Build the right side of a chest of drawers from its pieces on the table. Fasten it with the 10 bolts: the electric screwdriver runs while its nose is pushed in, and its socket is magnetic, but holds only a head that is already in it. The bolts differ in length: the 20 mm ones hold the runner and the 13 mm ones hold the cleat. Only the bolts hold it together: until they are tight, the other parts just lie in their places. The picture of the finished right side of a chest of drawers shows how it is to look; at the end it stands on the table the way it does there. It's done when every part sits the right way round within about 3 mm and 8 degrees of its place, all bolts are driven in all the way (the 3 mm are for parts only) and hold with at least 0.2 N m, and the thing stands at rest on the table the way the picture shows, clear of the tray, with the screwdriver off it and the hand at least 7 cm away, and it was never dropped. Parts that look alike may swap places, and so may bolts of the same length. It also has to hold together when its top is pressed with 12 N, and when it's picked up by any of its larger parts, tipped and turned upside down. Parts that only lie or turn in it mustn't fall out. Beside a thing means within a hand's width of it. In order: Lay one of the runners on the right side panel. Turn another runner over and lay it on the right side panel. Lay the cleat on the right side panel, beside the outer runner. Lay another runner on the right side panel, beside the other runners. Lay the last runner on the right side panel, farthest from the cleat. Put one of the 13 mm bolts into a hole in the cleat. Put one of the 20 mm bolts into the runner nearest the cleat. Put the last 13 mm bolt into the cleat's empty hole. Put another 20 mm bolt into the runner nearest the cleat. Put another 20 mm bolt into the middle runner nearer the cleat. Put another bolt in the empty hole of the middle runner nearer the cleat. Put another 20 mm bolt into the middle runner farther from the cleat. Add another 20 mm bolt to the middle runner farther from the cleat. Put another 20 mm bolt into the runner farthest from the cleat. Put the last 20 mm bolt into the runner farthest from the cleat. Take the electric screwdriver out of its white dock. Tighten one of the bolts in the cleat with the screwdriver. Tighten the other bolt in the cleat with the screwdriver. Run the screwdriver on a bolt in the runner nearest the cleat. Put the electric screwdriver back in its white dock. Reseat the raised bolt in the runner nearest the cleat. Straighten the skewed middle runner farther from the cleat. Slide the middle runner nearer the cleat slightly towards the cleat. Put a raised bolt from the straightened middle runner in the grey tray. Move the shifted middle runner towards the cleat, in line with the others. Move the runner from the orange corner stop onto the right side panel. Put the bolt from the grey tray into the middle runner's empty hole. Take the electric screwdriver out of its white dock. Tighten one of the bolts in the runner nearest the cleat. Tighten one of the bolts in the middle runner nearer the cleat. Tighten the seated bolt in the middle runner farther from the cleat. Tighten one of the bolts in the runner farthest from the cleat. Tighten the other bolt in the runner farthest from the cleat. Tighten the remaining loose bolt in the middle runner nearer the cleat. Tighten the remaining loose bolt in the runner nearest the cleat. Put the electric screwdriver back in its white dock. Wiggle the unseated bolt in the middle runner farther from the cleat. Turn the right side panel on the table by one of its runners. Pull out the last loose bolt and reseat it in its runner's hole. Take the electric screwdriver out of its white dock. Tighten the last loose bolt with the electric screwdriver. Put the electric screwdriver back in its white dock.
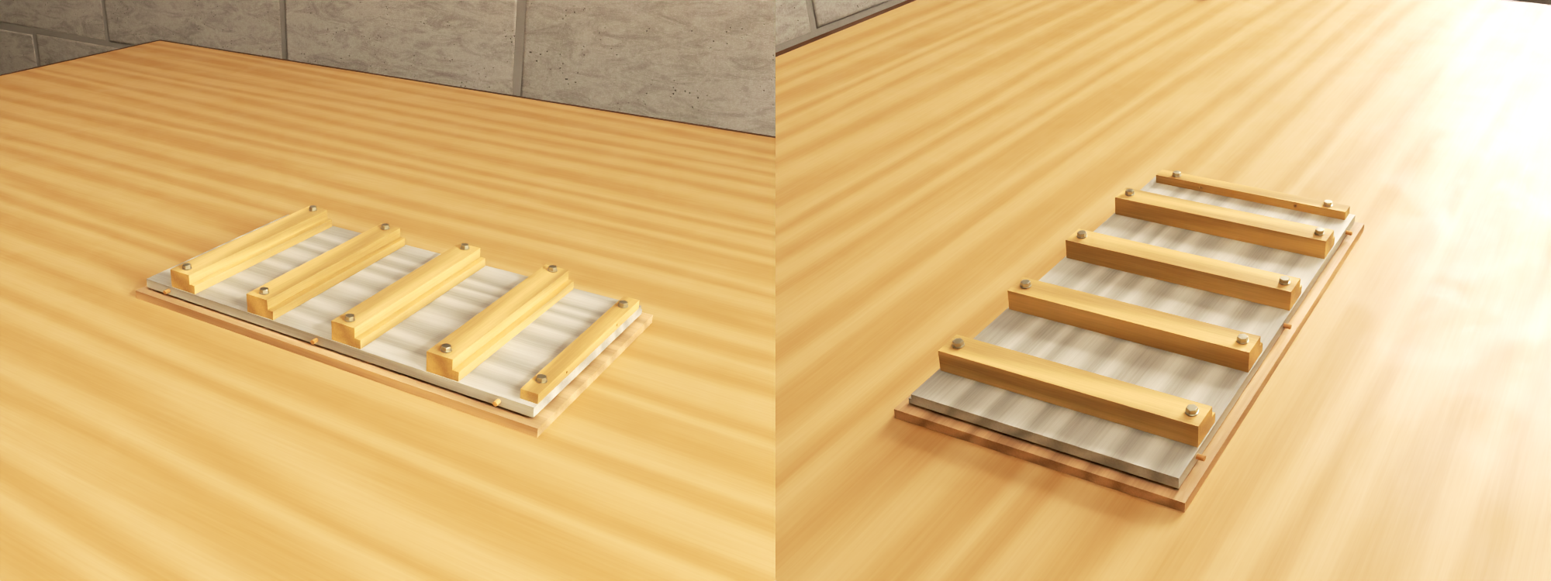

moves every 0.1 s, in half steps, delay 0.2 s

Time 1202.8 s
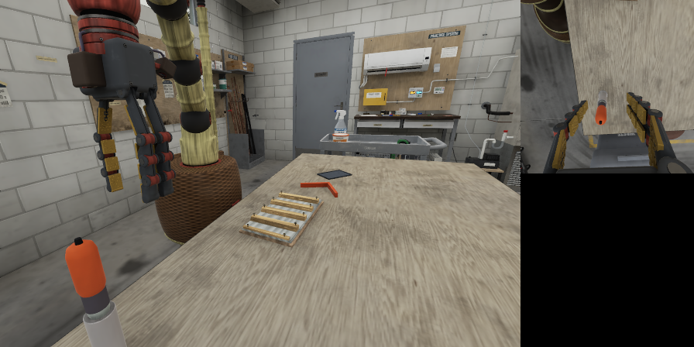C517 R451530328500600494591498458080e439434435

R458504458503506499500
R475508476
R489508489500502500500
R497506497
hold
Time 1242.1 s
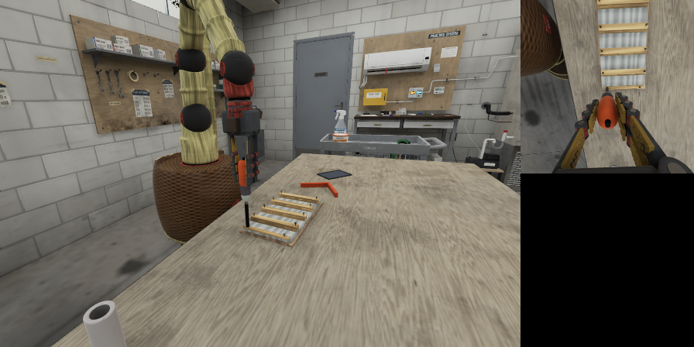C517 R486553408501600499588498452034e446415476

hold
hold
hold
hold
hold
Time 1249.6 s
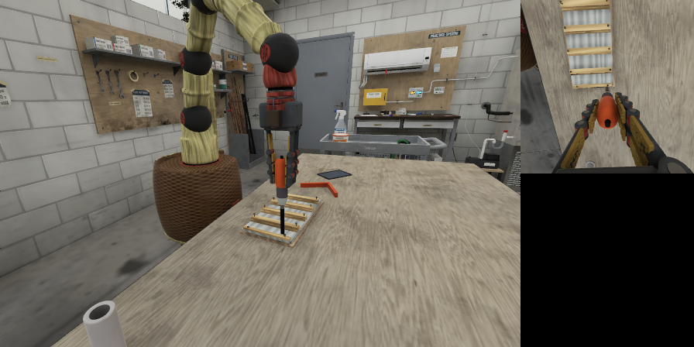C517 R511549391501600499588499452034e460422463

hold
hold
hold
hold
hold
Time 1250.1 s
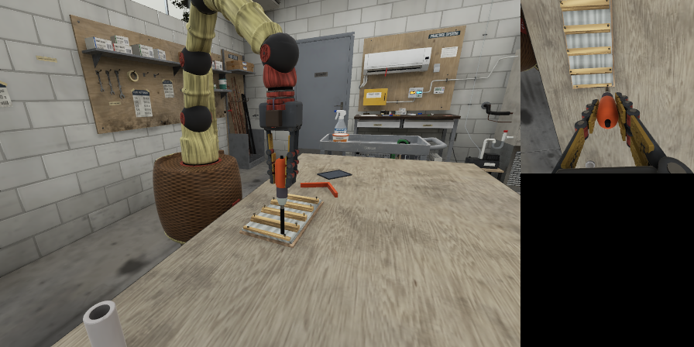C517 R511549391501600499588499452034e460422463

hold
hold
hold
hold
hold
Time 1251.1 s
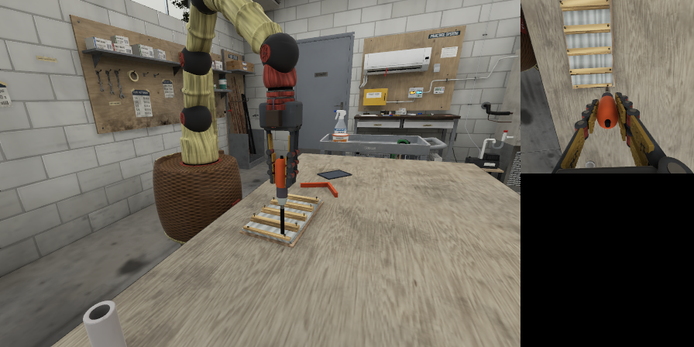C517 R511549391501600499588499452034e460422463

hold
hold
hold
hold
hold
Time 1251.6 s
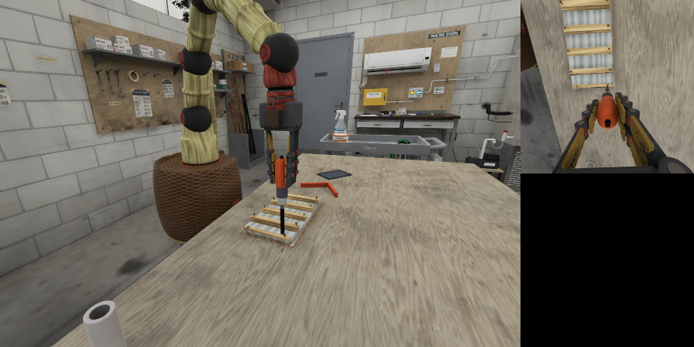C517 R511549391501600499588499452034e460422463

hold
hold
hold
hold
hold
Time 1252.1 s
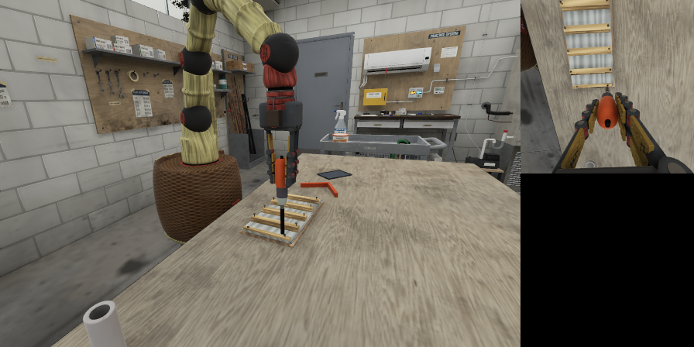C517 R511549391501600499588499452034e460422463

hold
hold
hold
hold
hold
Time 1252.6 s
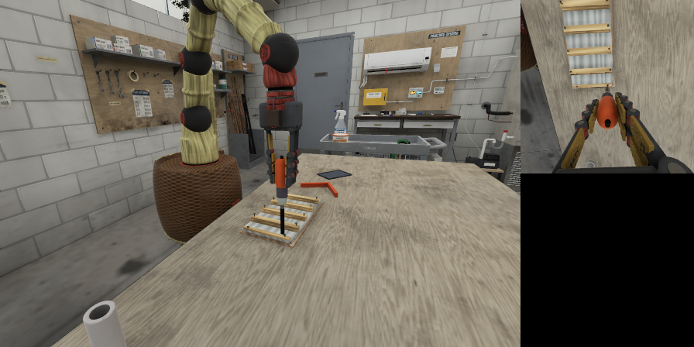C517 R511549391501600499588499452034e460422463

hold
hold
hold
hold
hold
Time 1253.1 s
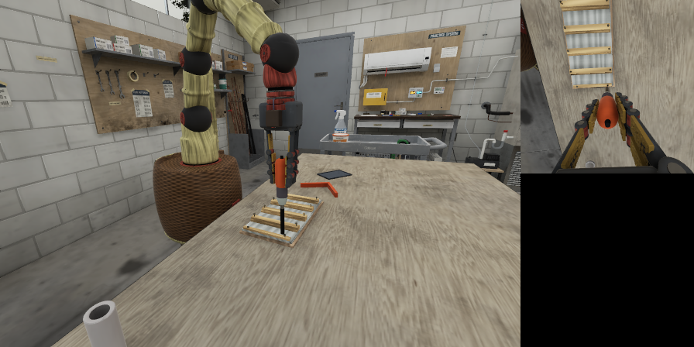C517 R511549391501600499588499452034e460422463

hold
hold
hold
hold
hold
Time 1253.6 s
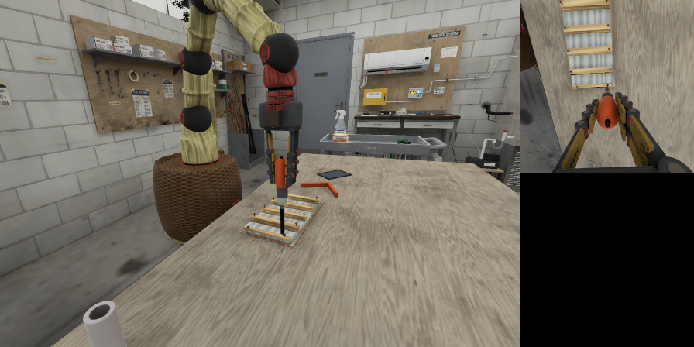C517 R511549391501600499588499452034e460422463

hold
hold
hold
hold
hold
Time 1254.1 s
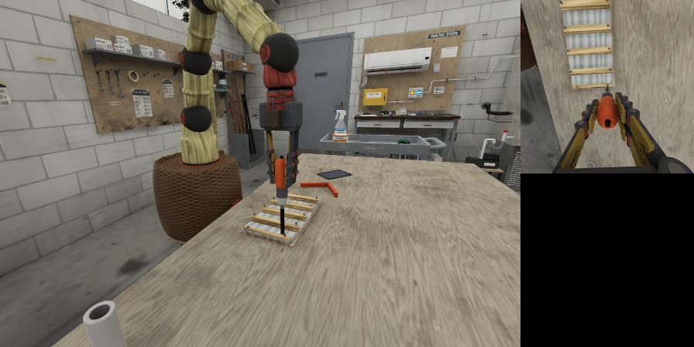C517 R511549391501600499588499452034e460422463

hold
hold
hold
hold
hold
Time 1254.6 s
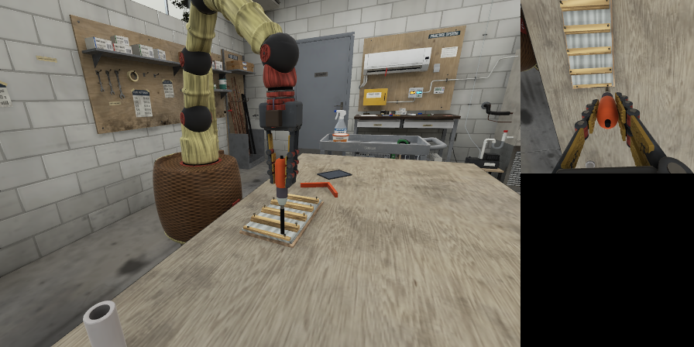C517 R511549391501600499588499452034e460422463

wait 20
R500496504
R502498505
R506500507
R505500508
R503500508
R500500504
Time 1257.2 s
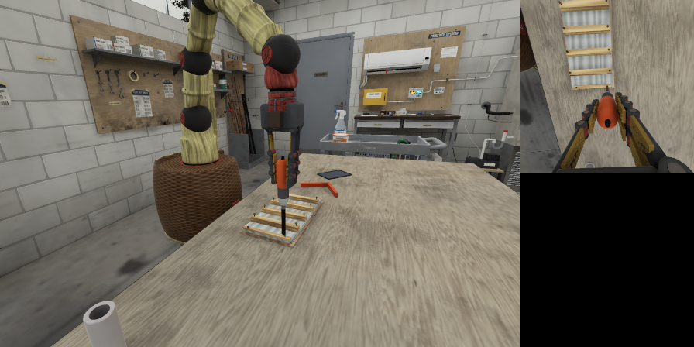C517 R512550392501600499588499452034e460422463

hold
R499498502
R499500504
R500502504
R500504506
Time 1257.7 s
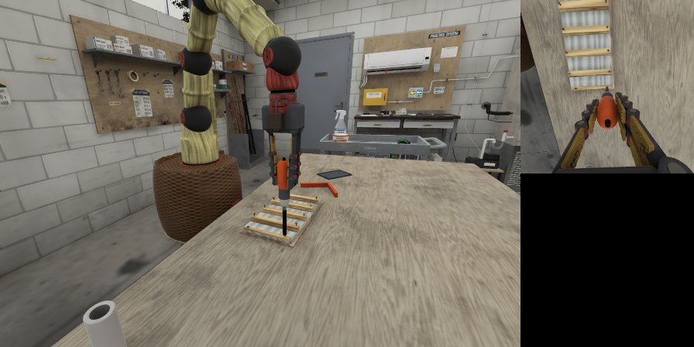C517 R512551392501600499588498452034e461422462

hold
R499504504
R499504504
hold
R499502504
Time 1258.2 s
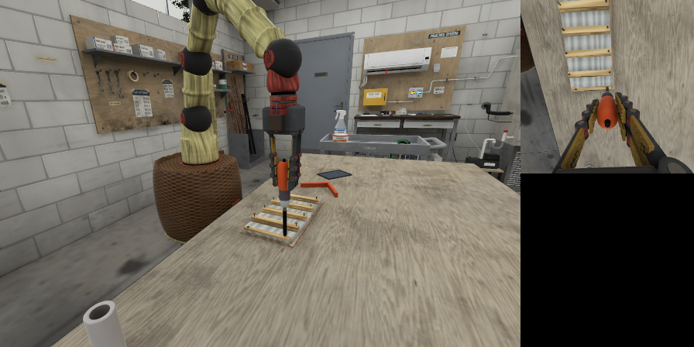C517 R512551392501600499588499452034e461423462

hold
hold
R499502504
R499504504
hold
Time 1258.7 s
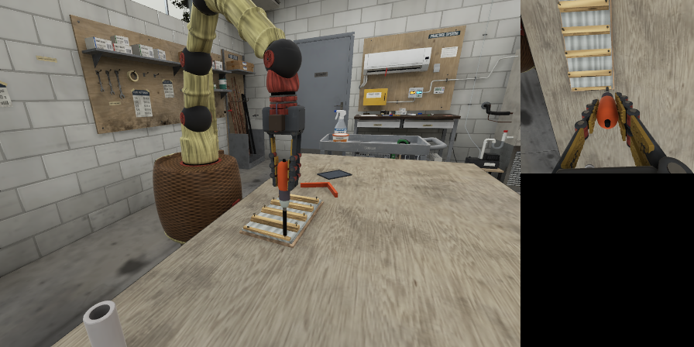C517 R512552392501600499588499452034e461423462

hold
R497504503
hold
hold
hold
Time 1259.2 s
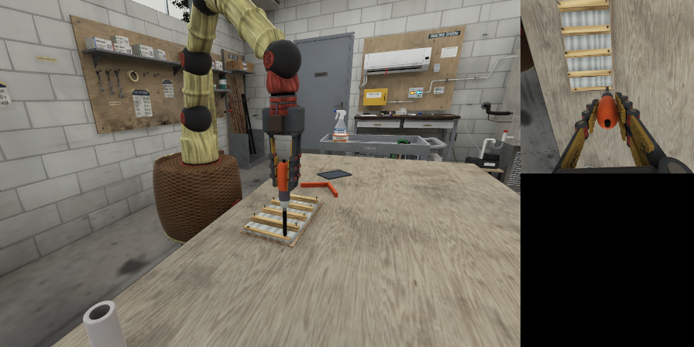C517 R512552393501600499588498452034e461423462

R499502502
hold
hold
hold
R499504504
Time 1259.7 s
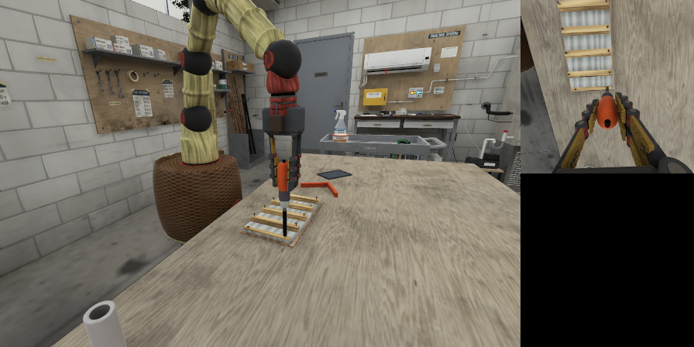C517 R512552392501600499588499452034e461423462

hold
hold
R499504504
hold
R499504502
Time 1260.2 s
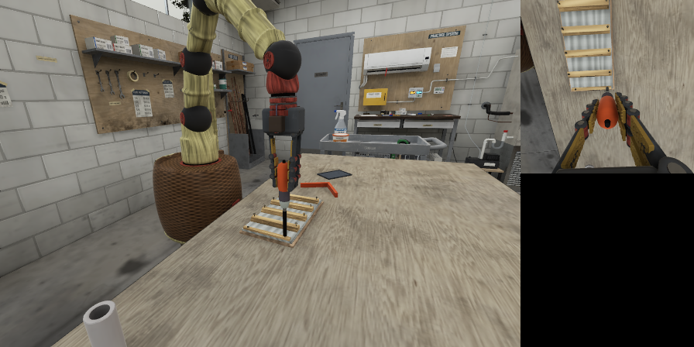C517 R512552393501600499588499452034e461423462

R499504502
hold
R499504504
R499504504
hold
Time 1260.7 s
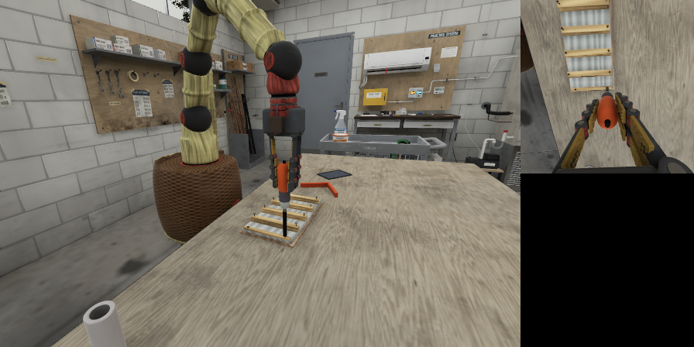C517 R512553392501600499588499452034e461423462

hold
hold
R499504502
hold
R499504504
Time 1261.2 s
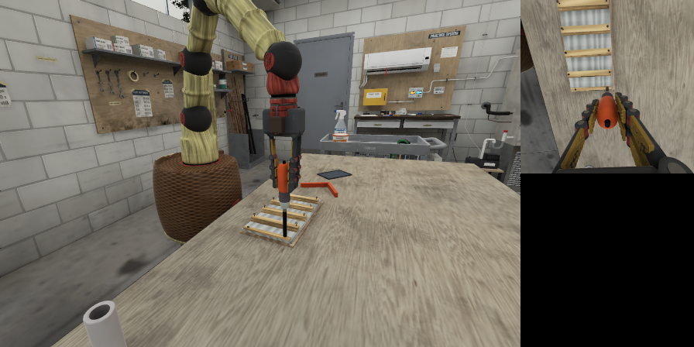C517 R512553392501600499588499452034e461423462

hold
R499504504
R499504504
hold
hold
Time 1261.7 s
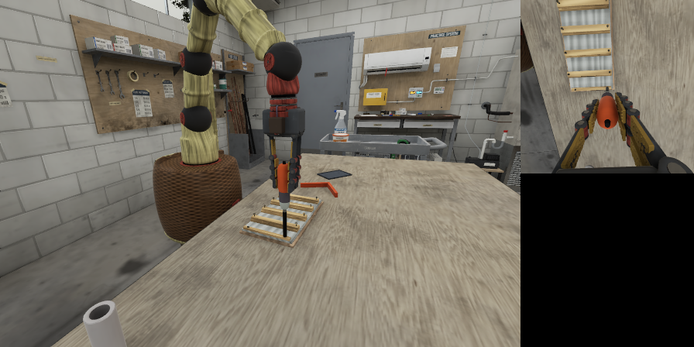C517 R512553392501600499588499452034e462423462

R499504504
hold
R499504504
hold
R499506504
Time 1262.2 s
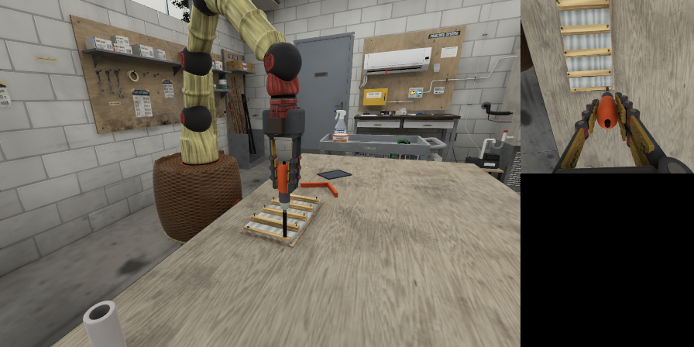C517 R512553392501600499588499452034e462423462

hold
hold
hold
hold
hold
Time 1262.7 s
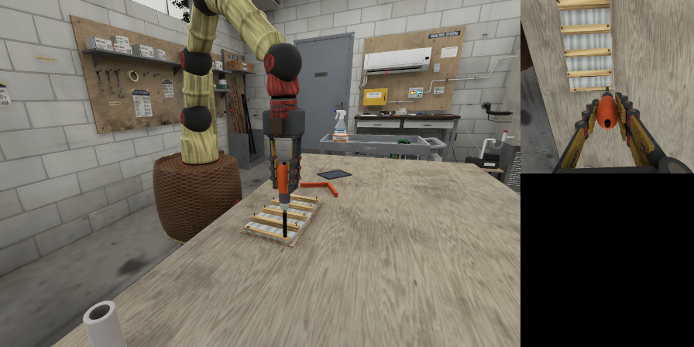C517 R512553393501600499588499453034e462423461

hold
R496506505
hold
hold
hold
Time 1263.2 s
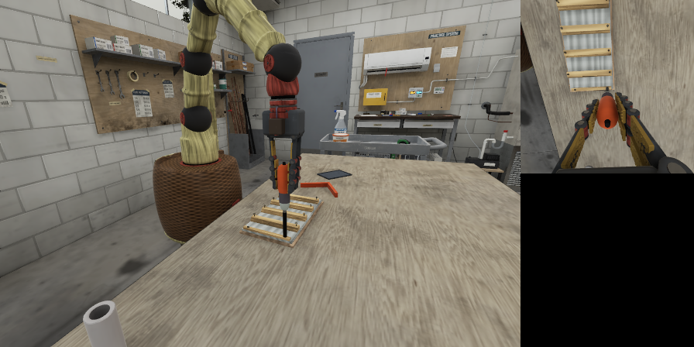C517 R512554393501600499588498452034e462423462

R499506504
hold
hold
hold
hold
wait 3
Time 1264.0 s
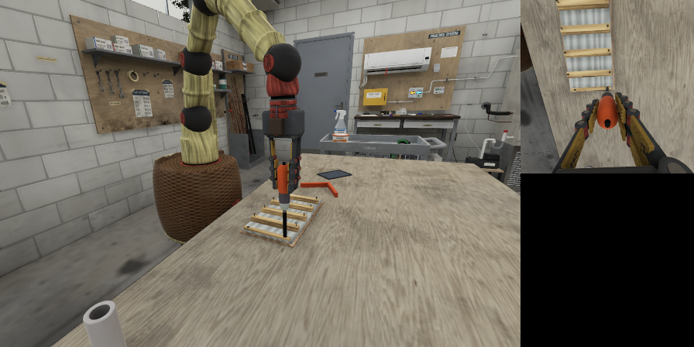C517 R512554393501600499588498452034e462423462

hold
hold
hold
hold
hold
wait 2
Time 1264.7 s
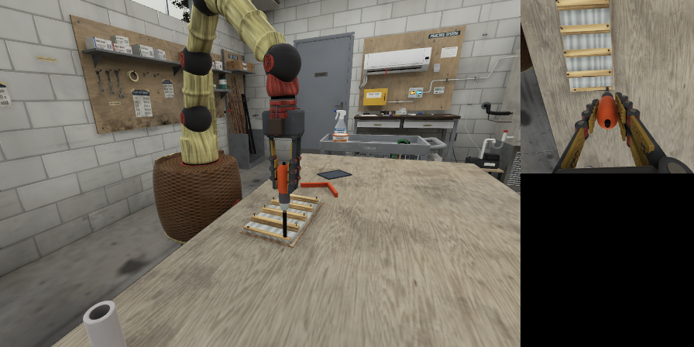C517 R512554393501600499588498452034e462423462

hold
hold
hold
R499504504
R499500504
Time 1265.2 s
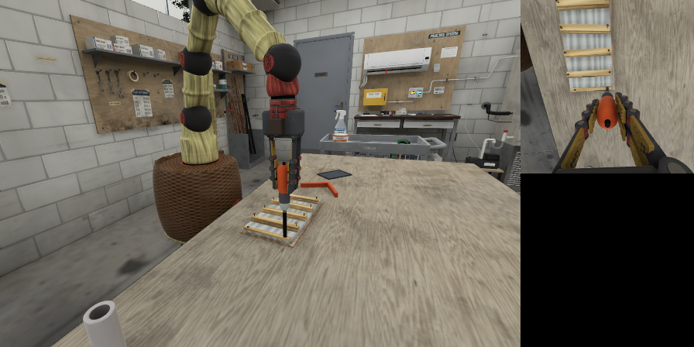C517 R512554393501600499588498452034e462423462

R496496505499500497500
R488494508495500490500
R478494513491500484500
R469496518490500477500
R466500521486500475500
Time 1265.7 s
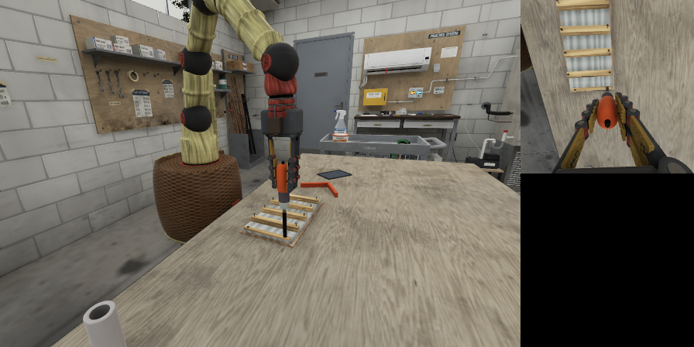C517 R511553393504600497588496452034e460422463

R466502521488500476500
R469502520489500479500
R470502516490500481500
R473500513492500486500
R481494510497500492500
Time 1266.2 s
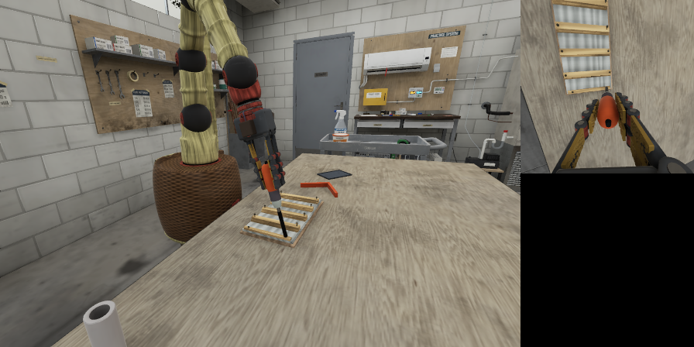C517 R503554398527595485584470454034e447417474

R492486505
R499482504500500500500
R507476503503500503500
R519468505505500510500
R536466505509498516500
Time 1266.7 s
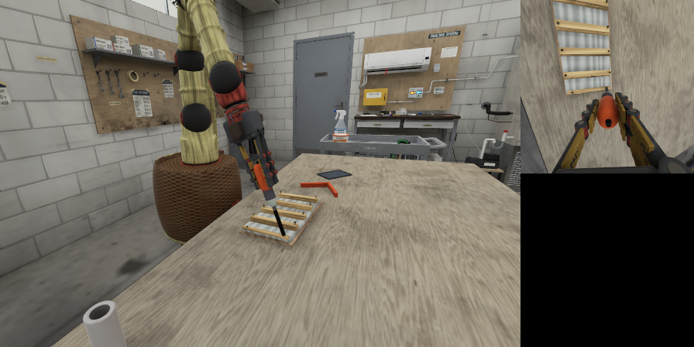C517 R499554399532593482582463455034e443416478

R554472510514500520500
R563478509515500527500
R567480509515500529500
R560484510512500524500
R543492510509500516500
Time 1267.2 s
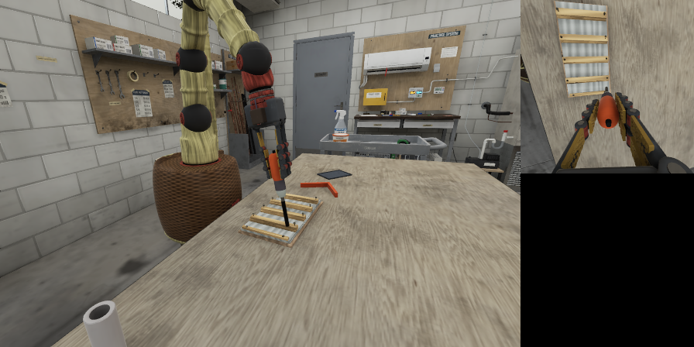C517 R510547401515598491586482453034e452416474

R523500507505500508500
R507502503
R501502503
hold
hold
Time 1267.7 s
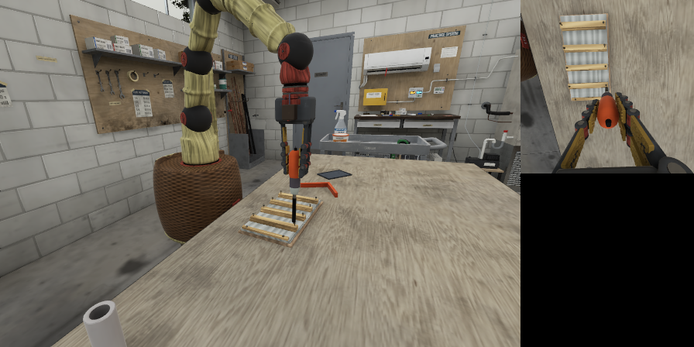C517 R520547402501600499588499452034e462420468

hold
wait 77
R499494504
R500494506
R498496510
R499496515
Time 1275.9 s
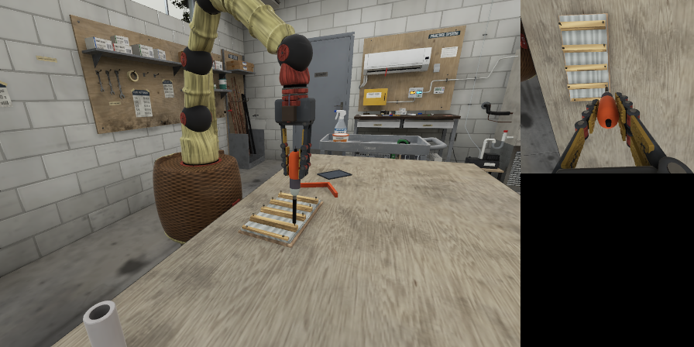C517 R520547402501600499588498452034e462420468

R499498513
R499498508
R499500504501500498500
R499500502
R499500502
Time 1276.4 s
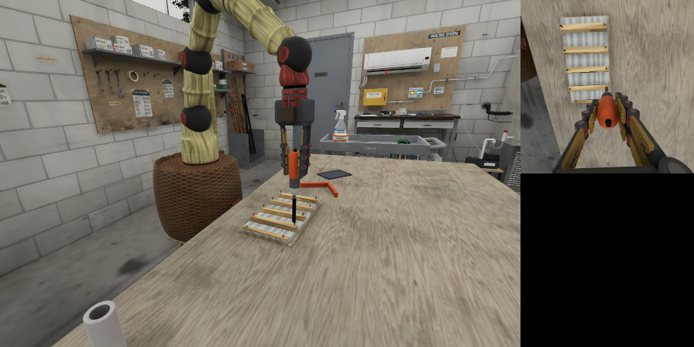C517 R520548404501600499588498452034e462420469

R499500502
hold
R499498502
R499498504
hold
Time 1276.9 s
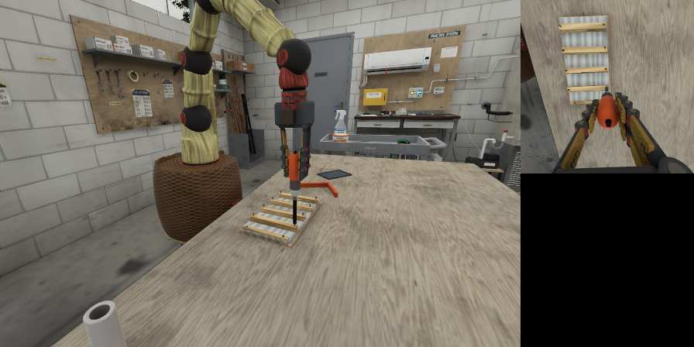C517 R521549404502600499588497452034e462420469

R499500504
hold
R499502504
hold
hold
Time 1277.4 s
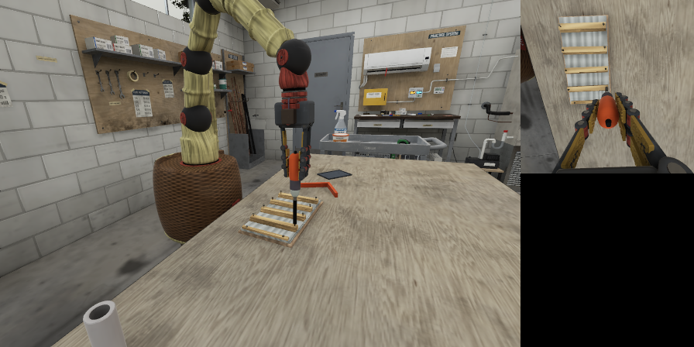C517 R521549404502600498588497452034e462420469

R497504501
hold
hold
hold
R497504503
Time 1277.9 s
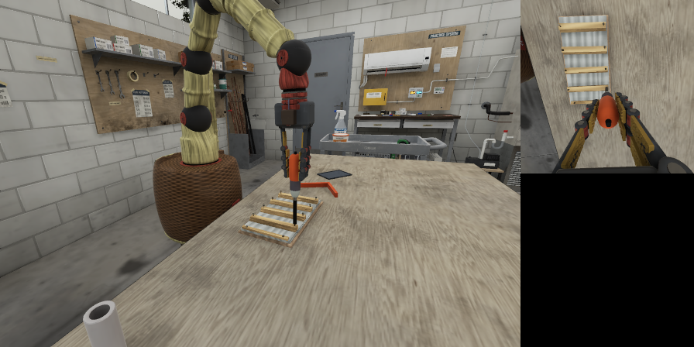C517 R521550404502600499588497452034e462420468

hold
hold
hold
hold
hold
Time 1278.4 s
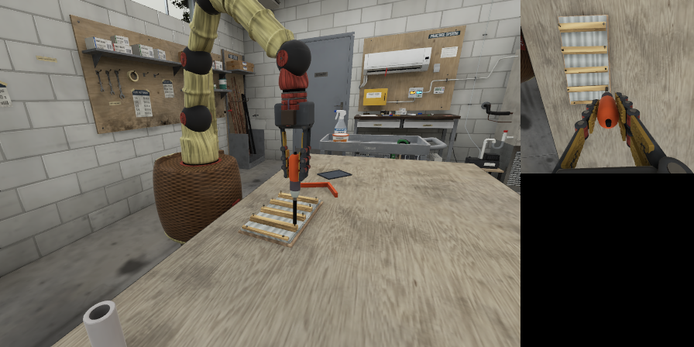C517 R521550404502600499588497452034e462420468

hold
hold
hold
hold
hold
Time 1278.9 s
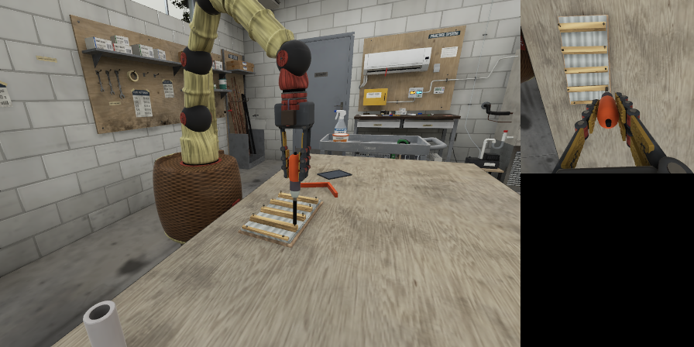C517 R521550404502600499588497452034e462420468

hold
hold
hold
hold
hold
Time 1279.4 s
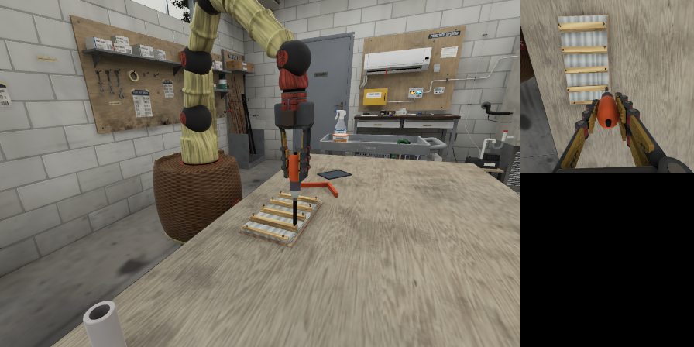C517 R521550404502600499588497452034e462420468

hold
hold
hold
hold
hold
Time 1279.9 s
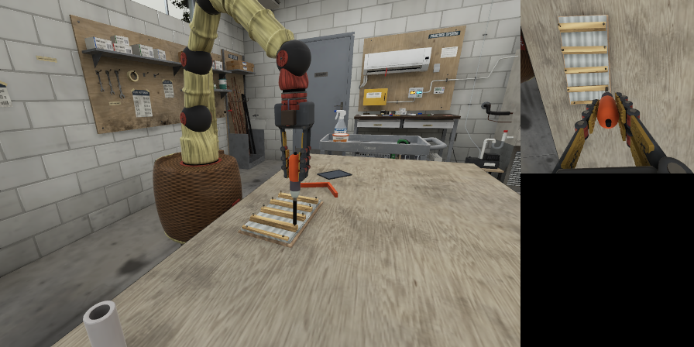C517 R521550404502600499588497452034e462420468

hold
hold
hold
hold
hold
